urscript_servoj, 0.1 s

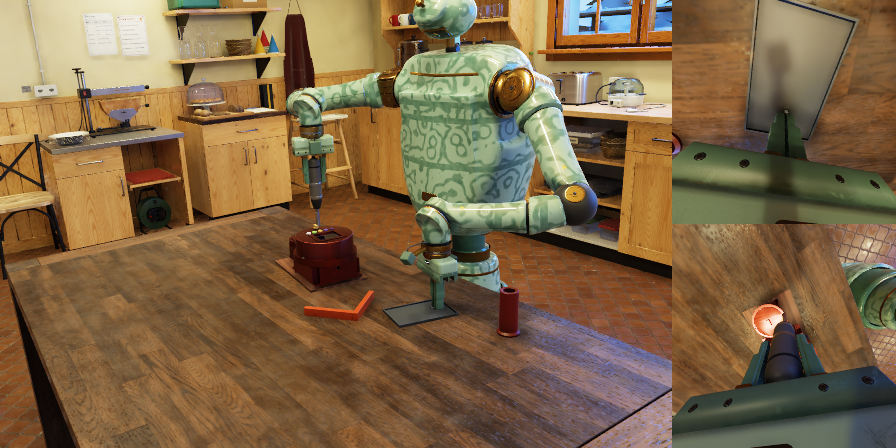R joints 82 61 -77 130 123 -116 38, 365 -242 242, 0 0 -100, -94 35 0, 36. L joints 26 46 -51 113 77 -106 -110, 347 241 15, -1 0 -100, -26 -96 0, 2. Torso joints 350. Base. Camera 1244 1215 615, -52 -80 -29, -83 56 -6
servoj([1.4249, 1.0573, -1.3523, 2.2744, 2.1430, -2.0186, 0.6548]) # right
rq_move(173) # right
servoj([0.4463, 0.8110, -0.8965, 1.9794, 1.3394, -1.8521, -1.9220]) # left
rq_move(251) # left
set_torso([0.350])
set_base([0.000, 0.000, 0.0000])

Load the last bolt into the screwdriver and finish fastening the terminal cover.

servoj([1.4193, 1.0554, -1.3536, 2.2703, 2.1370, -2.0157, 0.6518]) # right
rq_move(196) # right
servoj([0.4470, 0.8104, -0.8967, 1.9788, 1.3401, -1.8530, -1.9216]) # left
rq_move(254) # left
